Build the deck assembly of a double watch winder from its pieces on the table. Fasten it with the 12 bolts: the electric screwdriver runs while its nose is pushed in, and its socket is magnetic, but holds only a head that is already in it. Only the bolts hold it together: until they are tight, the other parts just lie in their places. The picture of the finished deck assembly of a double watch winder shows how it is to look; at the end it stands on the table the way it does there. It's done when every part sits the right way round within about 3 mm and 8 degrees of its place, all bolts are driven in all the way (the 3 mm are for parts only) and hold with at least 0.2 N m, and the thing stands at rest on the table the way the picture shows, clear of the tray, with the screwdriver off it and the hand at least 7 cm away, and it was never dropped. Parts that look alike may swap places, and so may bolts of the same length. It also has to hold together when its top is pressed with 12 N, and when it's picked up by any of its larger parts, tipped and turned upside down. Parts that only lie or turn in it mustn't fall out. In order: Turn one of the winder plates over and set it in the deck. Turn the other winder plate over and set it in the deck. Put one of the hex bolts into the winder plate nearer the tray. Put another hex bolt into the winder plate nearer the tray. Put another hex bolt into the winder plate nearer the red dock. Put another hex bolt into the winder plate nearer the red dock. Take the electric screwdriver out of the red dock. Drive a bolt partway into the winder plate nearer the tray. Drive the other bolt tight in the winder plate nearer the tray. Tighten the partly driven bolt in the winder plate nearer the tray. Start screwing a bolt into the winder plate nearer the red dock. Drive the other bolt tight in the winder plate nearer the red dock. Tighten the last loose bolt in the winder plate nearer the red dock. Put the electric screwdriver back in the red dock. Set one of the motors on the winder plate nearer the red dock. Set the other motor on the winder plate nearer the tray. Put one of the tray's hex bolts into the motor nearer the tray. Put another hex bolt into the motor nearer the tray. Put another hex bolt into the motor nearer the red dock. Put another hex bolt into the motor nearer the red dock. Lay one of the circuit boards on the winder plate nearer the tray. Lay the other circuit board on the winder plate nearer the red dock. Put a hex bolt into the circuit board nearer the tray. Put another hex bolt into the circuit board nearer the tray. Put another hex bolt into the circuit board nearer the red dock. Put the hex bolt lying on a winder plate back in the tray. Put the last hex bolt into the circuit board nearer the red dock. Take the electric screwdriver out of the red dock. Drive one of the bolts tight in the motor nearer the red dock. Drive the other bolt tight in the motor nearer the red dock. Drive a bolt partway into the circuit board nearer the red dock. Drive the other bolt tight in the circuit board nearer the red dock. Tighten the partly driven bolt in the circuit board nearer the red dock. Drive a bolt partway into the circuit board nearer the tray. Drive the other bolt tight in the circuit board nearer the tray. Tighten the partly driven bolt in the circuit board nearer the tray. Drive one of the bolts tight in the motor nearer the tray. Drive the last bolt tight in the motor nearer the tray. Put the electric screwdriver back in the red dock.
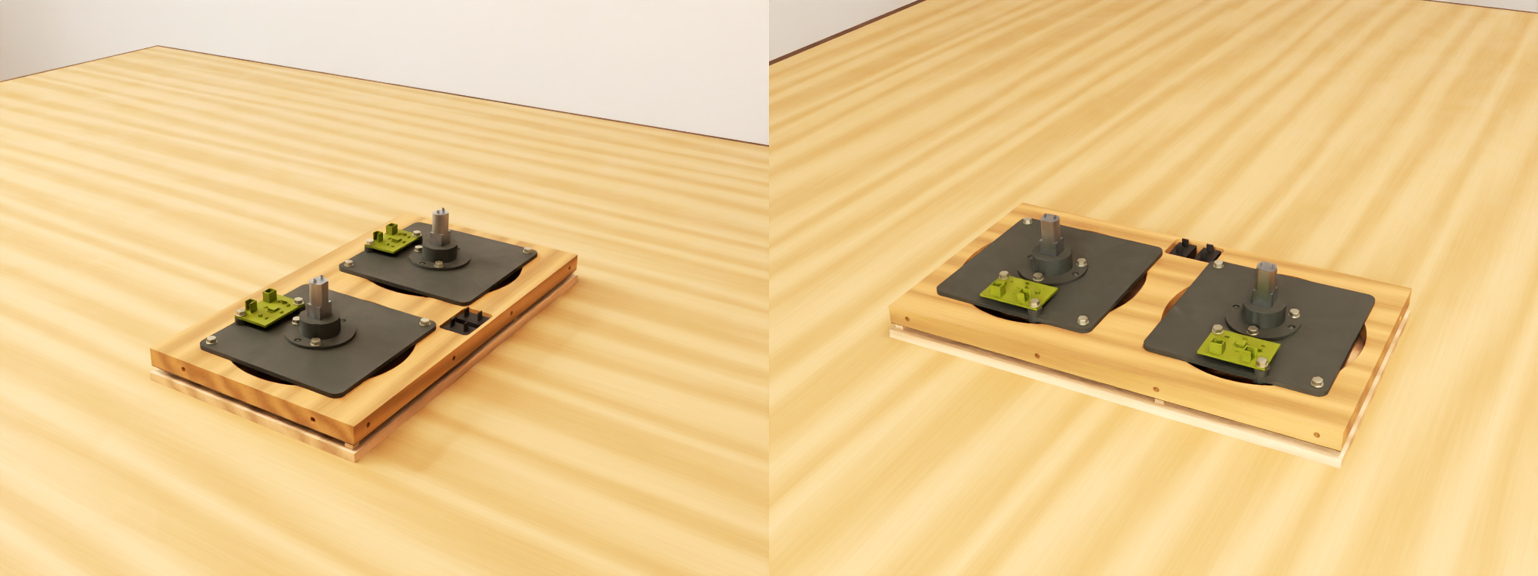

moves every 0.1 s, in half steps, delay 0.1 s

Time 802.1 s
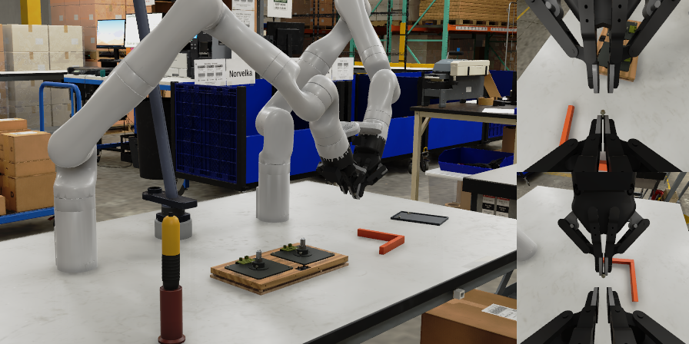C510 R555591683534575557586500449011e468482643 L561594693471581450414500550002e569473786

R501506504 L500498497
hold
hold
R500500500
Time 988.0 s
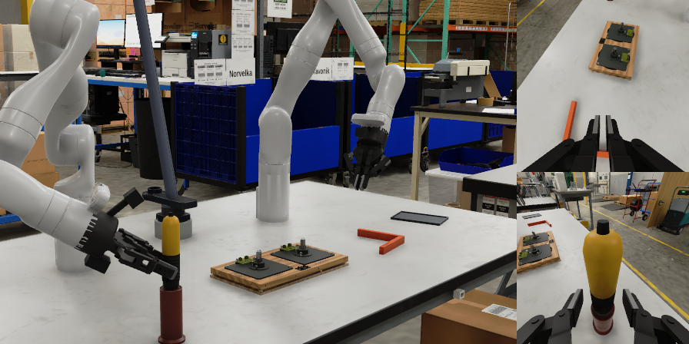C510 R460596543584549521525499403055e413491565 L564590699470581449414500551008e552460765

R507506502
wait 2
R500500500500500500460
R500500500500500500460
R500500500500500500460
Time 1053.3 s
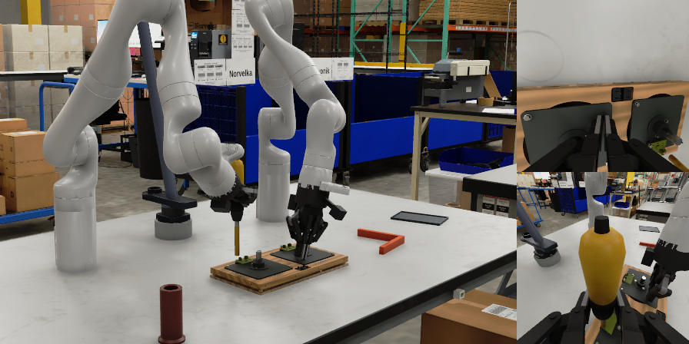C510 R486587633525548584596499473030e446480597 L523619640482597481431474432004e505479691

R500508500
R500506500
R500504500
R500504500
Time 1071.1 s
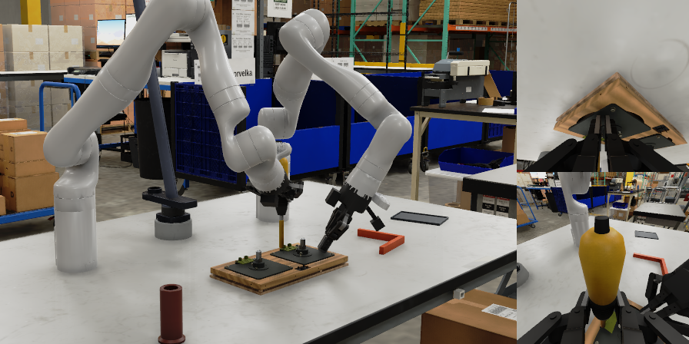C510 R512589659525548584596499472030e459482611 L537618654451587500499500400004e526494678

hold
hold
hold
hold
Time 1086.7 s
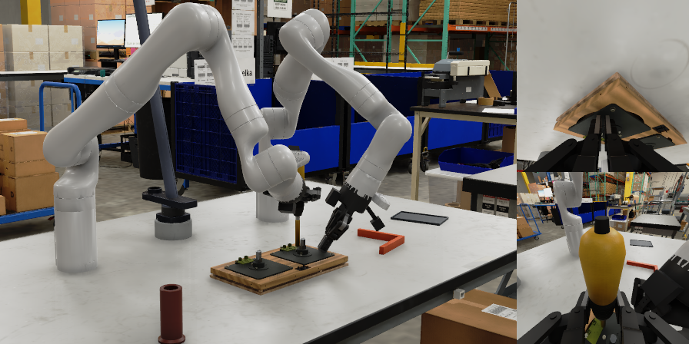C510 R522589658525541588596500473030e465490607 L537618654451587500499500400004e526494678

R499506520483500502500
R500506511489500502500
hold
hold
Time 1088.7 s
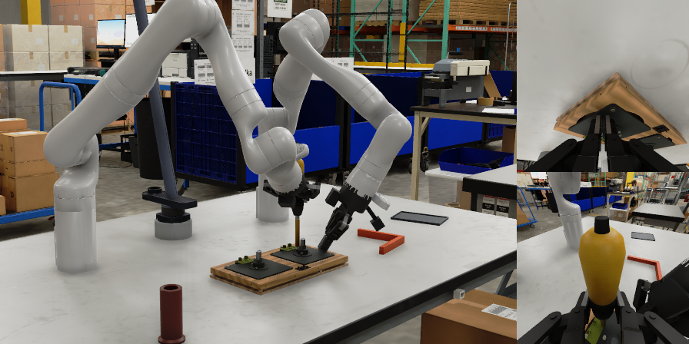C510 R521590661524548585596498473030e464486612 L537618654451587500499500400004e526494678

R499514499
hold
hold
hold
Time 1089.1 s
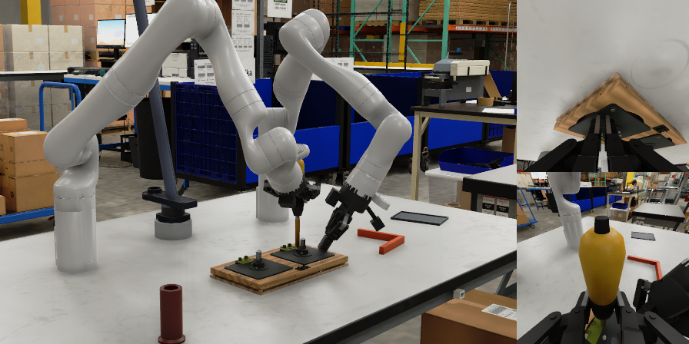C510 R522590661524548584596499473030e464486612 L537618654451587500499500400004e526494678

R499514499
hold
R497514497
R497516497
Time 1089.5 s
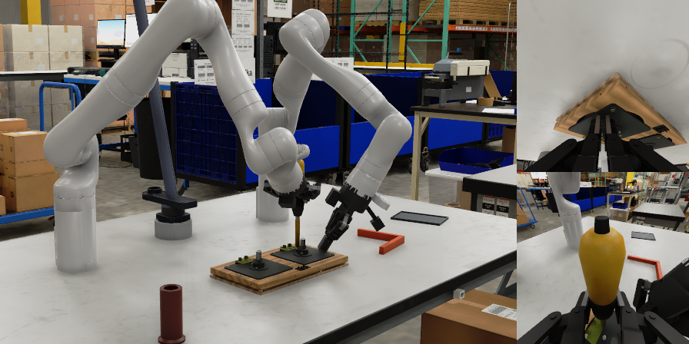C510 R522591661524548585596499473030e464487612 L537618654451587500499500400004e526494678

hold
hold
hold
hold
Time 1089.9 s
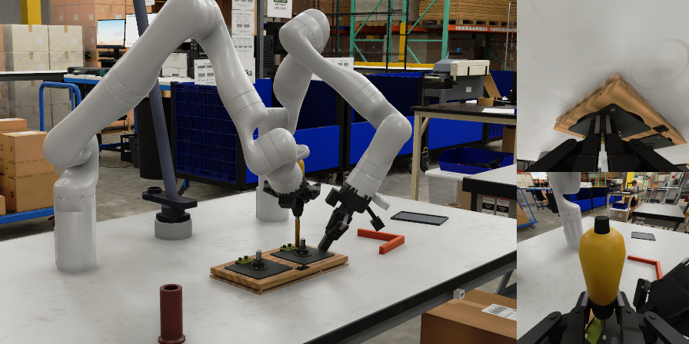C510 R522591661524548585596499473030e464487612 L537618654451587500499500400004e526494678

hold
hold
hold
hold
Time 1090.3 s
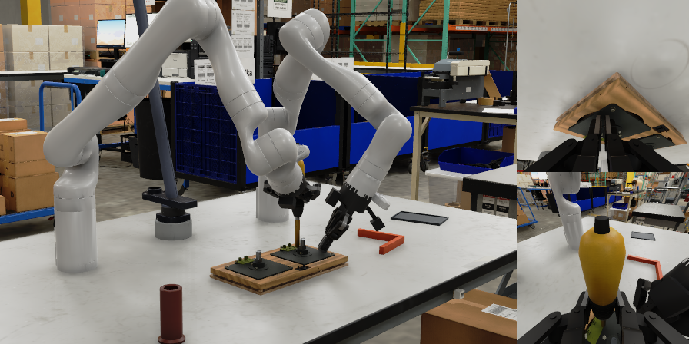C510 R522591661524548585596499473030e464487612 L537618654451587500499500400004e526494678

hold
hold
hold
hold
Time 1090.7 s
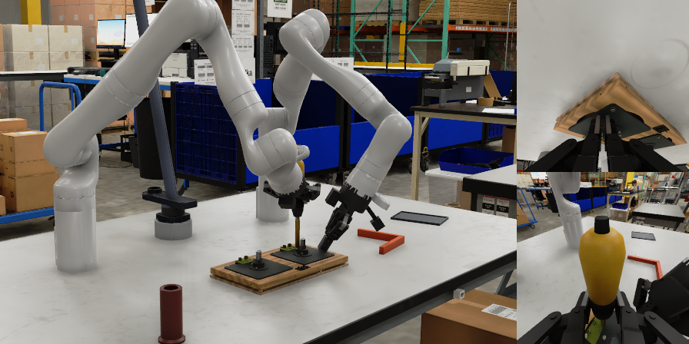C510 R522591661524548585596499473030e464487612 L537618654451587500499500400004e526494678

hold
hold
hold
hold
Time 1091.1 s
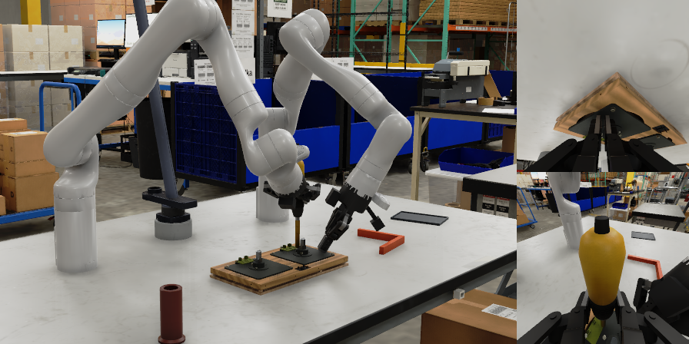C510 R522591661524548585597498474030e465487612 L537618654451587500499500400004e526494678

hold
hold
hold
hold
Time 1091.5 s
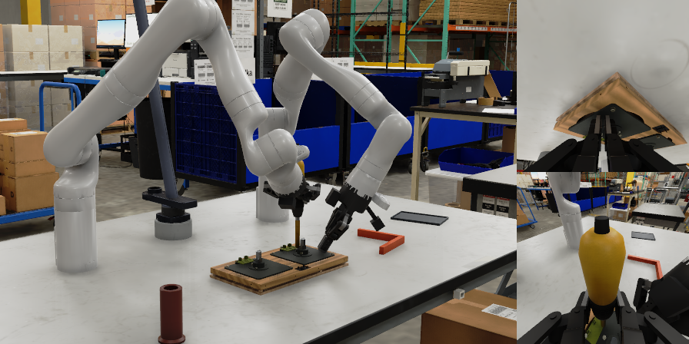C510 R522591661524548585596499473030e464487612 L537618654451587500499500400004e526494678

hold
hold
hold
hold
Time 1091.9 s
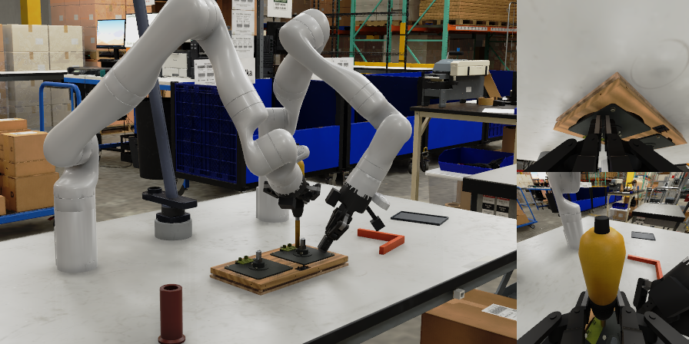C510 R522591661524548585596499473030e464487612 L537618654451587500499500400004e526494678

hold
hold
hold
hold
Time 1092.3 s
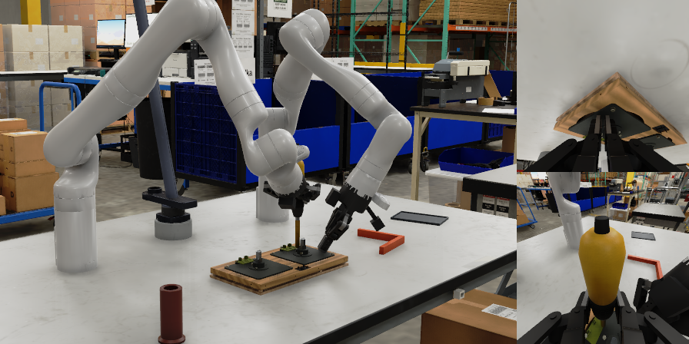C510 R522591661524548585596499473030e464487612 L537618654451587500499500400004e526494678

hold
hold
hold
hold
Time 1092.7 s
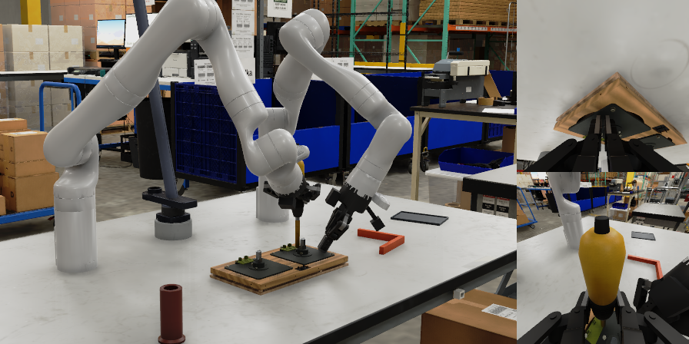C510 R522591661524548585596499473030e464487612 L537618654451587500499500400004e526494678

hold
hold
hold
hold
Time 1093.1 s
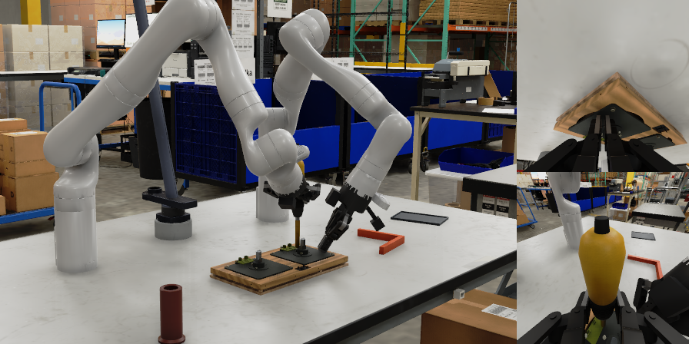C510 R522591661524548585596499473030e464487612 L537618654451587500499500400004e526494678

hold
hold
hold
hold
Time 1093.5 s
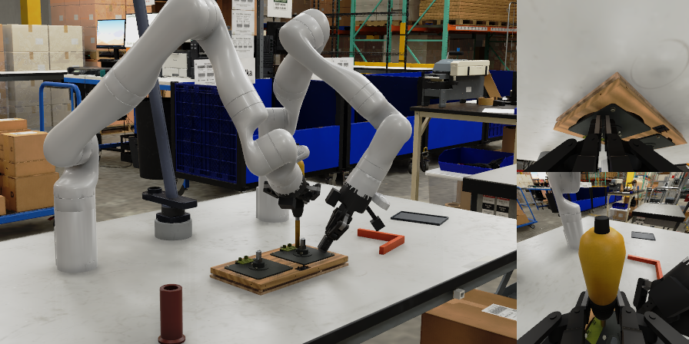C510 R522591661524548585596499473030e464487612 L537618654451587500499500400004e526494678

hold
hold
hold
hold
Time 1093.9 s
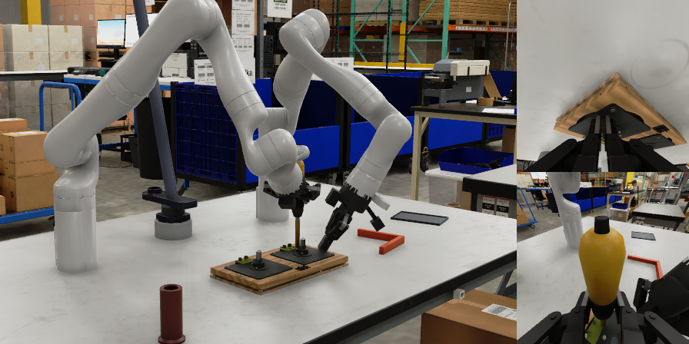C510 R522591661524548585596499473030e464487612 L537618654451587500499500400004e526494678

hold
hold
hold
hold
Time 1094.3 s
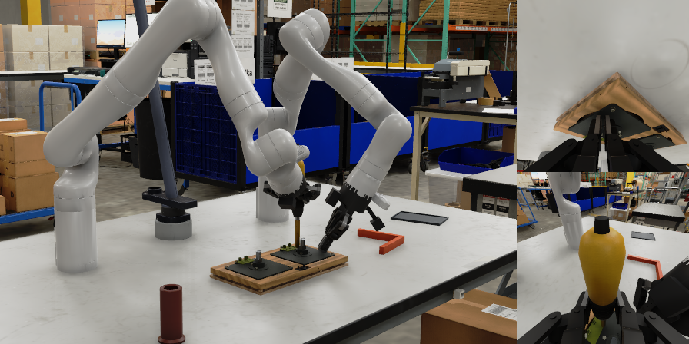C510 R522591661524548585596499473030e464487612 L537618654451587500499500400004e526494678

hold
hold
hold
R499510499
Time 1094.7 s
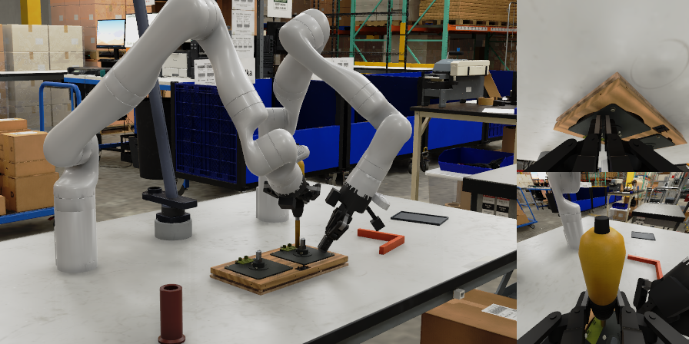C510 R522591661524548585596499473030e464487612 L537618654451587500499500400004e526494678

R499506499
R499496499
R497486497
R492478497
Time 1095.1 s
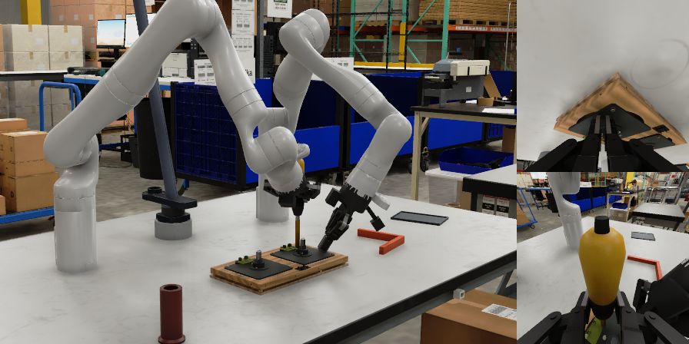C510 R522590661524548584596499473030e464486612 L537618654450587500499500400004e526494678

R483464494499500501500e477472516
R469464490
R458476490
R462488489
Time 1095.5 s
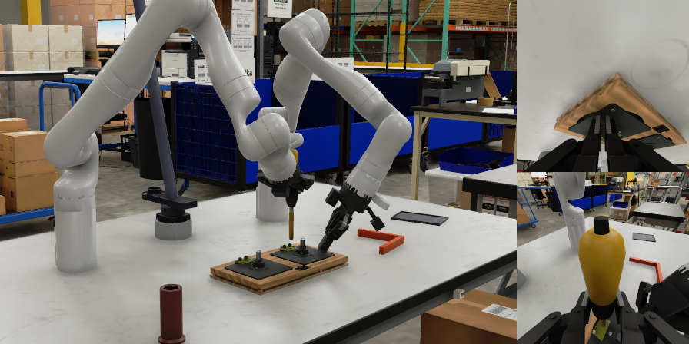C510 R515584659524549584596499473030e458480614 L537618654450587500499500400004e526494678

R476496495
R489504500
R499504499
R500504500
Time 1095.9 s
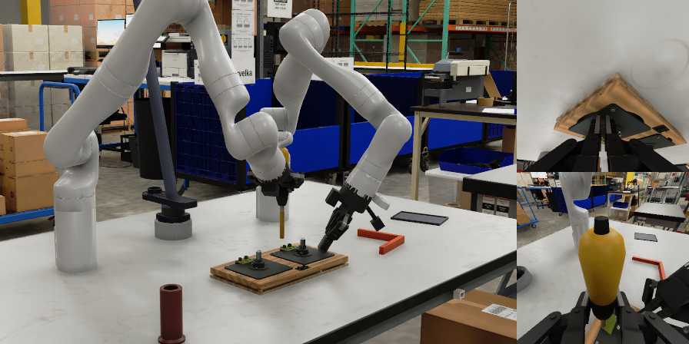C510 R512584658524549584596499473030e457479614 L537618654450587500499500400004e526494678

hold
hold
hold
hold
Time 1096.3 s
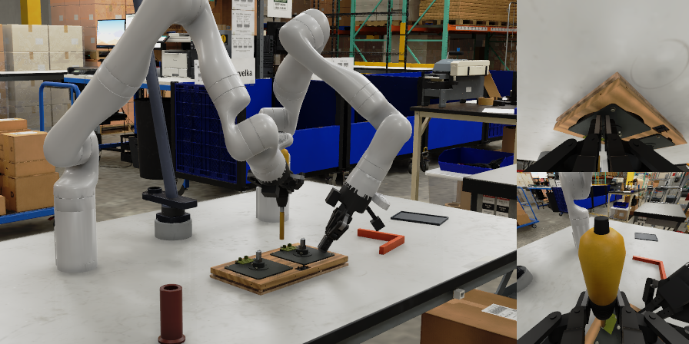C510 R512584658524549584596499473030e457479613 L537618654451587500499500400004e526494678

hold
hold
hold
hold
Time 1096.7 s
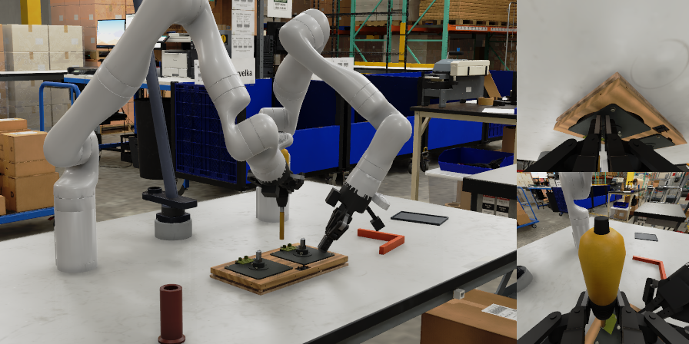C510 R512584658524549584596499473030e457479614 L537618654451587500499500400004e526494678

hold
hold
R500504500
R499512499
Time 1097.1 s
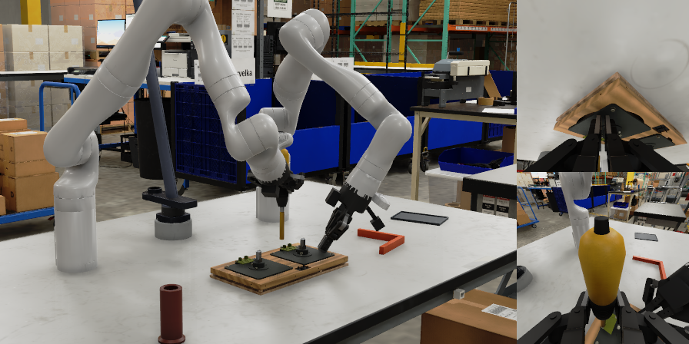C510 R512585658524549584596499473030e457479613 L537618654451587500499500400004e526494678

R497516500
R499514499
R500508500
R500506500
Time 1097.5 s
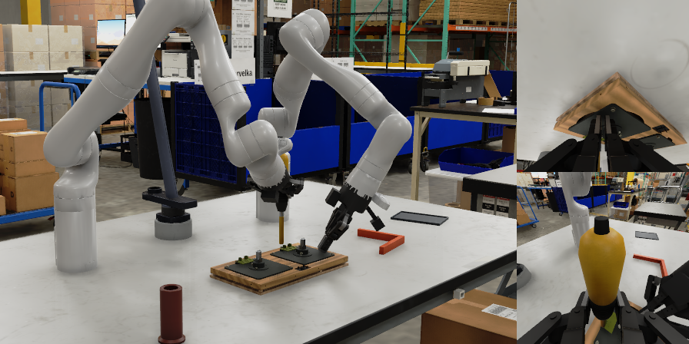C510 R512588658524549584596499473030e459481612 L537618654451587500499500400004e526494678

R500506500
R500506500
R501506499
R500506497
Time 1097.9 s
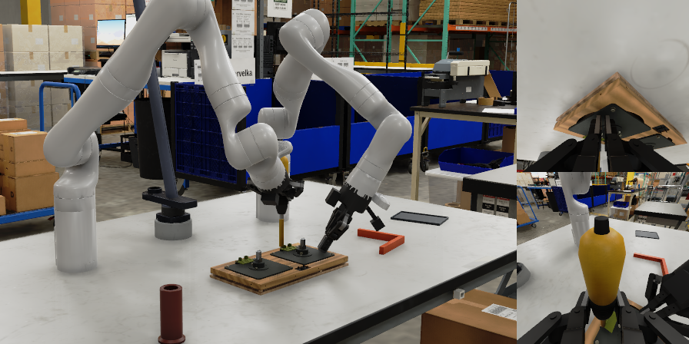C510 R512589658524549584596499473030e459482612 L537618654451587500499500400004e526494678

R499506499
R499508499
R499508499
R500510500
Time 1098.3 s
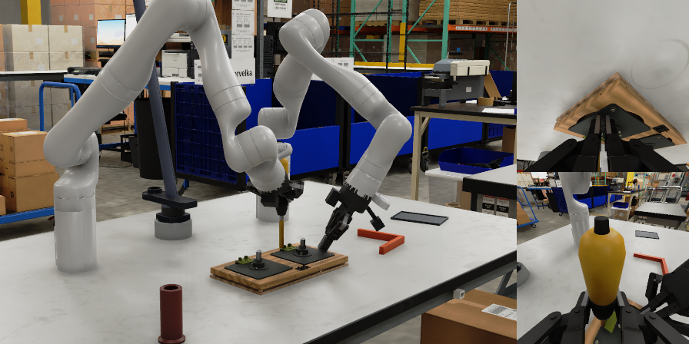C510 R512590658524548584596499473030e460483611 L537618654451587500499500400004e526494678

hold
R497508500
R496510498
R496512498
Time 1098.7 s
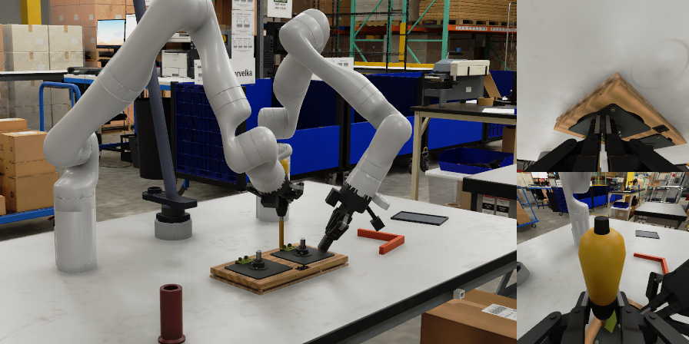C510 R512590658525548584596498473030e460483611 L537618654451587500499500400004e526494678

hold
R499510499
R499510499
R499512499
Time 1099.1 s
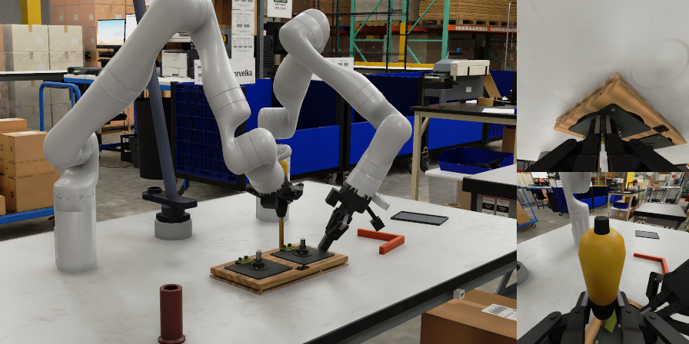C510 R512590658524548584596498473030e460483611 L537618654451587500499500400004e526494678

hold
hold
R499512499
hold
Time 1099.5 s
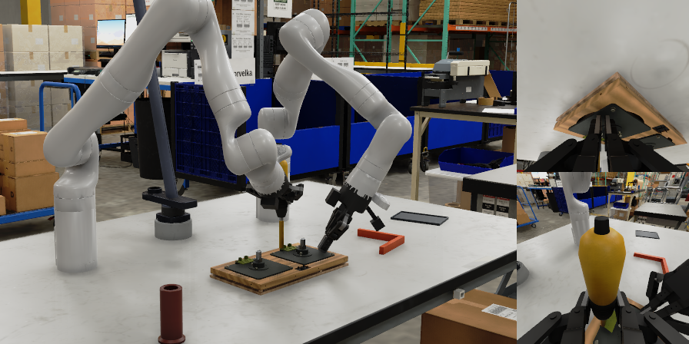C510 R512591658524548584596499473030e460484611 L537618654451587500499500400004e526494678

hold
R499514499
hold
hold
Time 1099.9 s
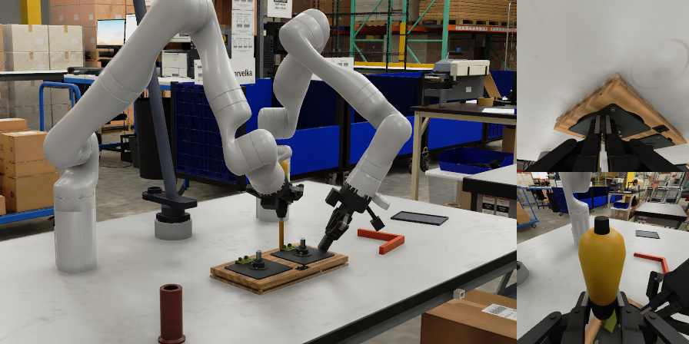C510 R512591658524548584596499473030e461484611 L537618654451587500499500400004e526494678

hold
hold
hold
hold
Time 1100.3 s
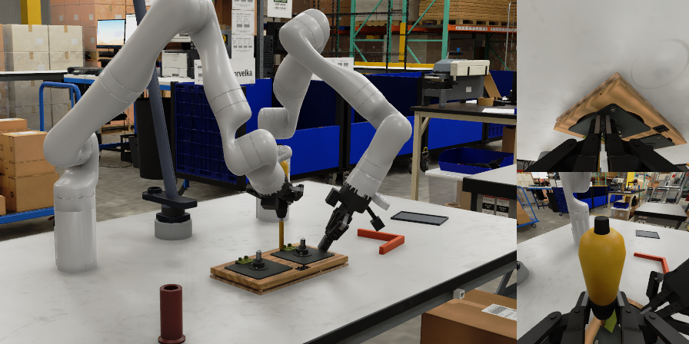C510 R512591658524548584596499473030e461484611 L537618654451587500499500400004e526494678

hold
hold
hold
hold
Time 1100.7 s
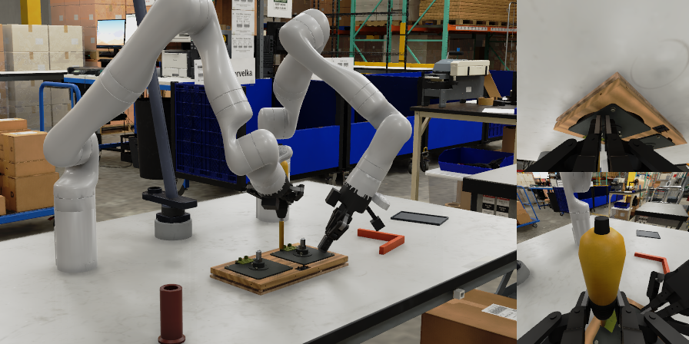C510 R512591658524548584596499473030e461484611 L537618654451587500499500400004e526494678

hold
hold
hold
hold
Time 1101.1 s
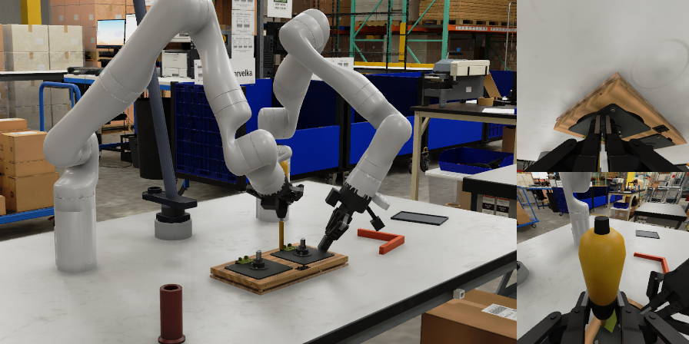C510 R512591658524548584596499473030e461484611 L537618654451587500499500400004e526494678

hold
hold
hold
hold
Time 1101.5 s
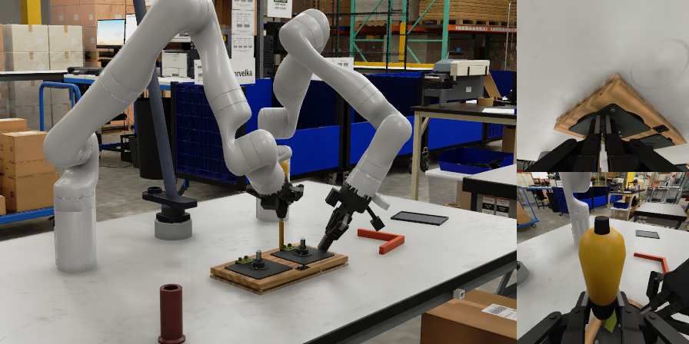C510 R512591658524548584596499473030e461484611 L537618654451587500499500400004e526494678

hold
hold
hold
hold
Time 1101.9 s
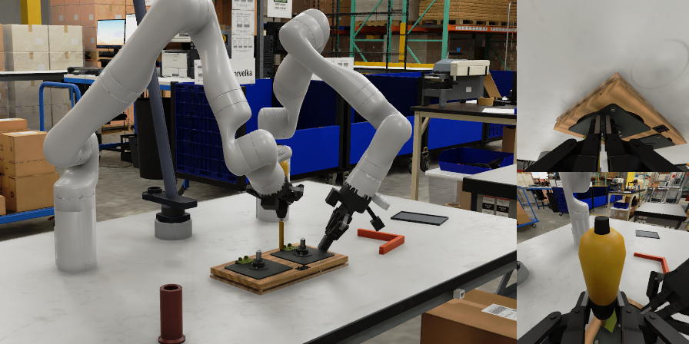C510 R512591658524548584596499473030e461484611 L537618654451587500499500400004e526494678

hold
hold
hold
hold
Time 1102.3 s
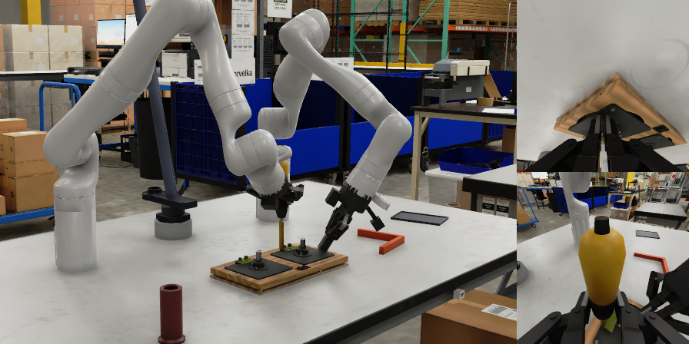C510 R512591658524548584596499473030e461484611 L537618654451587500499500400004e526494678

hold
hold
hold
hold
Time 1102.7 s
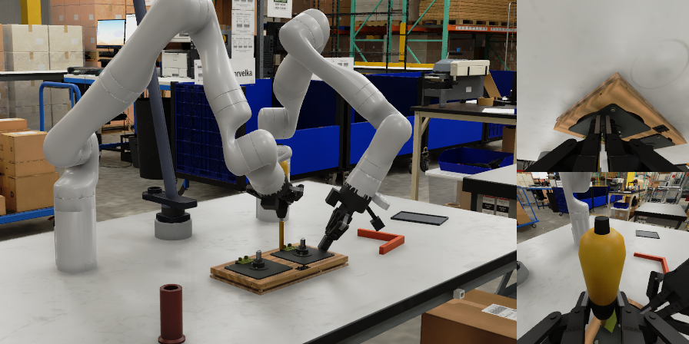C510 R512591658524548584596499473030e461484611 L537618654451587500499500400004e526494678

hold
hold
hold
hold
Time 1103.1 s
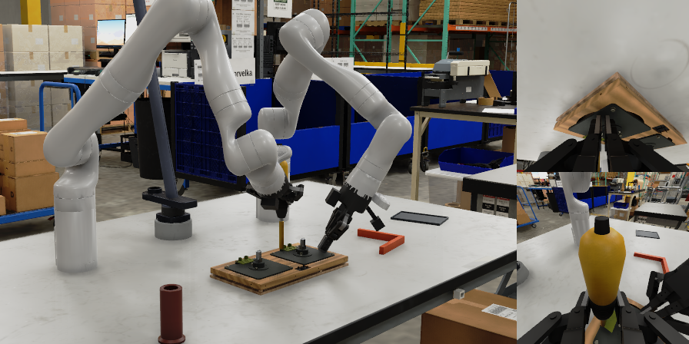C510 R512591658524548584596499473030e461484611 L537618654451587500499500400004e526494678

hold
hold
hold
hold
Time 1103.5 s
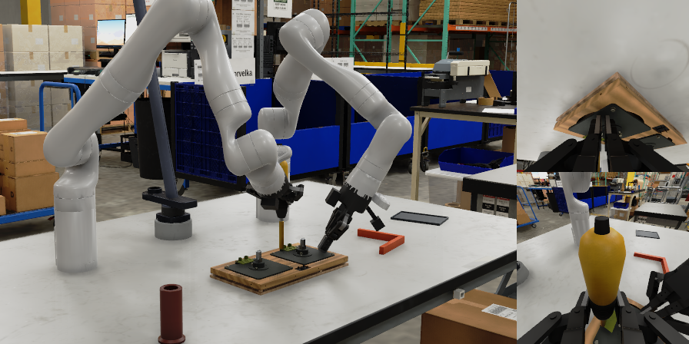C510 R512591658524548584596499473030e461484611 L537618654451587500499500400004e526494678

hold
hold
hold
hold
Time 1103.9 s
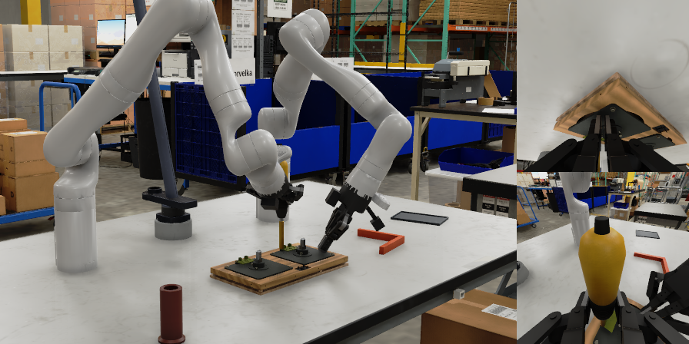C510 R512591658524548584596499473030e461484611 L537618654451587500499500400004e526494678

hold
hold
hold
R499510499
